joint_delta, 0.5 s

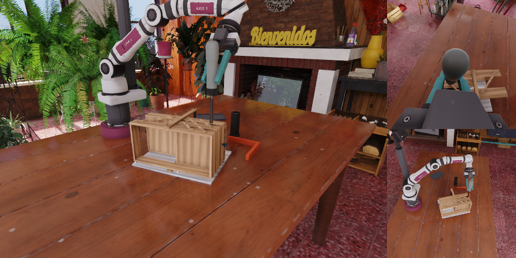R joints -21 47 48 -75 110 61, 527 33 296, 16 -62 -77, -97 -26 0, 29. Camera 954 -446 395, -67 65 -36, 69 72 -1

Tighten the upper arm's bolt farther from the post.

R499506491488512490471
